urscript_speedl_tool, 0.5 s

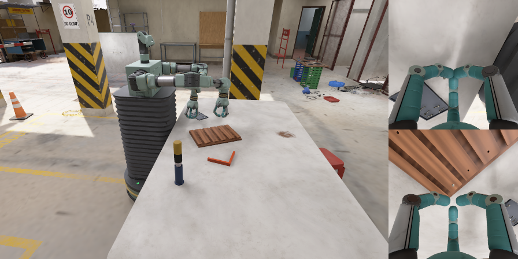R 196 600 1337, 0 100 0, -55 0 83, 13, tips 0 -15 132, 12 7 132, -13 7 133. L -31 663 1443, -16 98 -10, -79 -19 -58, 0, tips 0 8 131, 7 -3 131, -7 -4 131. Base. Camera 702, 0 47 88, 100 0 0

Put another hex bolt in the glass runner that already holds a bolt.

speedl(in_tool([-0.001, 0.000, 0.000, 0.00, 0.00, 0.00]), a=5) # right
rq_move(232) # right
set_thumb([0.000, 0.000, 0.000]) # right
set_index([0.000, 0.000, 0.000]) # right
set_middle([0.000, 0.000, 0.000]) # right
speedl(in_tool([0.050, 0.008, -0.016, -0.33, -0.02, -1.69]), a=5) # left
rq_move(254) # left
set_thumb([0.000, 0.000, 0.000]) # left
set_index([0.000, 0.000, 0.000]) # left
set_middle([0.000, 0.000, 0.000]) # left
set_base([0.000, 0.000, 0.000])
